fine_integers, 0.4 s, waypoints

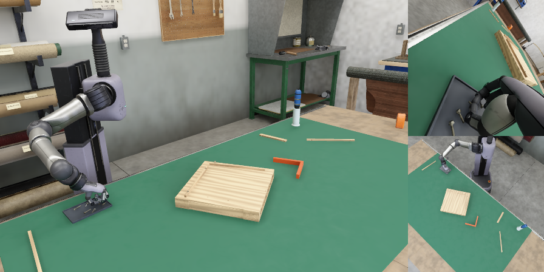R 191 -540 1, 0 0 -100, 88 48 0, 0, tips 15 34 89, 16 45 91, 6 38 53, -8 36 47. Base. Camera 715 -1498 654, -12 92 -37, 99 11 -4
19116,-53989,69,15934,27013,6,0,1505,3421,8935,1625,4537,9054,555,3806,5316,-827,3637,4687,0,0,0

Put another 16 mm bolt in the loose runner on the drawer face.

19151,-53980,-127,16037,26999,-3,0,1580,3874,8715,1594,4238,8862,556,3685,5427,-820,3460,4847,-7,-8,6
